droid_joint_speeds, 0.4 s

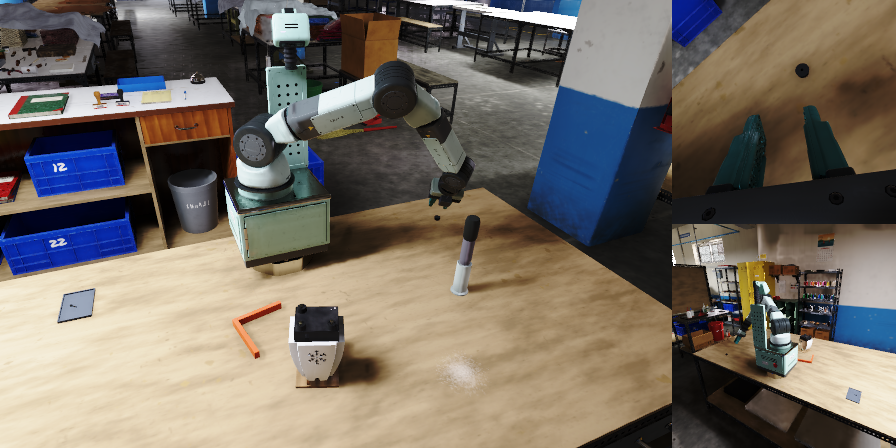R joints -52 60 24 91 31 38 72, 61 515 121, -59 23 -77, 49 86 -13, 36. Camera 1102 -277 797, -79 33 -52, 38 93 1

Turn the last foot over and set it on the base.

[-0.28, 0.44, 0.03, -0.51, -0.13, -0.03, -0.18, 0.62]
